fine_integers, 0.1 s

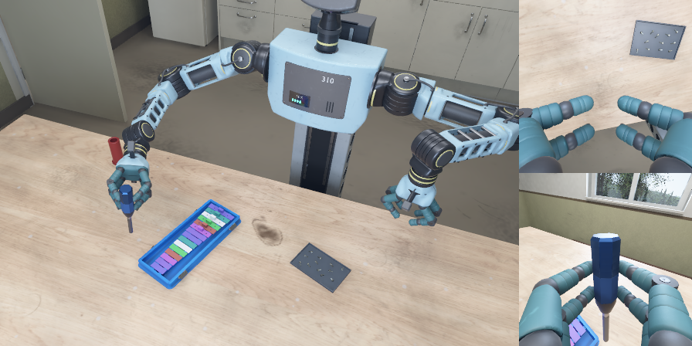R 625 -300 244, 86 46 -19, 49 -86 13, 23, tips 19 -19 130, 19 20 131, -19 20 131, -19 -19 131. L 363 339 231, 0 0 -100, -18 -98 0, 23, tips 19 20 109, 19 -20 109, -19 -20 109, -19 20 109. Base. Camera 1144 276 987, -68 -29 -67, -42 91 3
62543,-29990,24382,-21563,-6997,-18321,2268,1860,-1912,12975,1857,1976,13083,-1857,1967,13051,-1857,-1931,13056,36320,33941,23102,31271,-2849,-19,2302,1854,1953,10925,1857,-1969,10902,-1857,-1998,10873,-1857,1972,10910,0,0,0

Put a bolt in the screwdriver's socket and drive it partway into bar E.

62235,-29416,24339,-21539,-6446,-17585,794,1861,576,11710,1857,-1827,10740,-1857,-1733,10808,-1857,1854,10720,36575,33024,24133,31251,-3054,-33,2074,1854,1701,10928,1857,-1721,10907,-1857,-1759,10879,-1857,1735,10916,-4,3,-1
